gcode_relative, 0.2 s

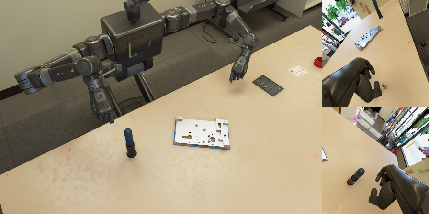R 436 -337 239, 0 0 -100, 99 -17 0, 12, tips 18 28 106, 18 66 107, 6 44 74, -10 40 66, -22 39 59. L 411 405 54, -7 -5 -100, -51 86 -1, 12, tips 17 -28 106, 18 -66 108, 6 -44 74, -10 -40 66, -21 -39 59. Base. Camera 1074 -503 1057, -54 35 -77, 54 84 0

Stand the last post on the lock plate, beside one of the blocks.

T1 G91 G1 X0.0 Y0.0 Z0.0 A0.0 B0.0 C0.0 S11.6
T2 G91 G1 X-5.7 Y11.7 Z-18.8 A-1.3 B1.9 C0.0 S11.5
